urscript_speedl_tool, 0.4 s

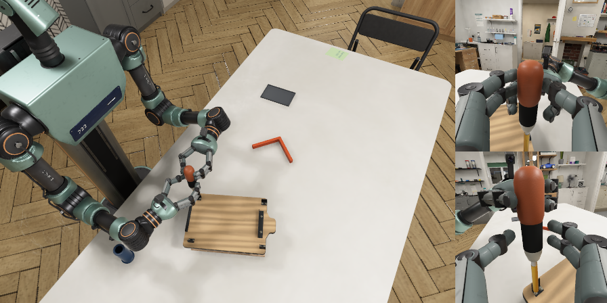R -170 870 464, 66 1 75, 75 0 -66, 43, tips 0 -30 145, 12 30 147, -12 30 147. L -163 823 476, -37 -2 -93, -93 0 37, 27, tips 0 21 145, 12 -24 146, -12 -24 146. Base. Camera 1088, -4 83 56, 100 5 0

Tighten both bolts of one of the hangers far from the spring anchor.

speedl(in_tool([-0.005, 0.029, 0.018, -0.01, -0.04, -0.01]), a=5) # right
rq_move(186) # right
set_thumb([0.000, 0.011, 0.002]) # right
set_index([0.000, -0.013, 0.000]) # right
set_middle([0.000, -0.014, 0.000]) # right
speedl(in_tool([-0.001, -0.032, -0.006, -0.01, 0.00, 0.00]), a=5) # left
rq_move(229) # left
set_thumb([0.000, 0.000, 0.000]) # left
set_index([0.000, 0.000, 0.000]) # left
set_middle([0.000, 0.000, 0.000]) # left
set_base([0.000, 0.000, 0.000])
